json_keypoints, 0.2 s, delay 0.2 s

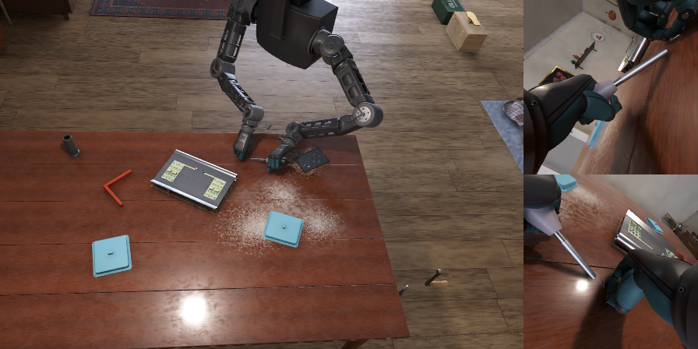R 463 137 -5, 0 1 -100, 98 21 0, 0, tips 17 41 106, 20 50 107, 6 45 63, -10 43 56. L 457 315 24, 56 40 -73, -83 21 -52, 0, tips 36 -63 103, 19 -35 72, 5 -34 71, -9 -31 65. Base. Camera 1365 851 1419, -50 -33 -80, -64 77 8
{"right": {"points": [463.3, 136.1, 115.5, 453.4, 134.6, -4.5, 472.9, 138.8, -4.5], "thumb": [17.3, 40.9, 106.0], "index": [19.6, 49.9, 107.2], "middle": [6.4, 45.3, 63.0], "ring": [-9.9, 43.3, 55.9]}, "left": {"points": [390.1, 266.8, 111.6, 448.7, 316.7, 19.0, 465.3, 312.6, 29.4], "thumb": [36.1, -62.7, 103.1], "index": [19.5, -34.5, 72.0], "middle": [5.5, -33.6, 71.1], "ring": [-9.4, -30.7, 65.5]}, "base": [0.0, 0.0, 0.000]}

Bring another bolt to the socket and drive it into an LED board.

{"right": {"points": [463.6, 134.8, 115.5, 453.5, 133.0, -4.4, 473.1, 137.2, -4.5], "thumb": [21.4, 61.6, 91.0], "index": [23.7, 31.5, 92.0], "middle": [6.4, 45.4, 62.9], "ring": [-9.8, 43.3, 55.8]}, "left": {"points": [390.5, 268.3, 113.5, 448.8, 318.4, 20.8, 465.4, 314.2, 31.1], "thumb": [34.8, -64.3, 101.9], "index": [20.9, -44.6, 57.2], "middle": [5.5, -45.4, 57.8], "ring": [-10.1, -42.7, 51.8]}, "base": [0.1, 0.0, 0.000]}
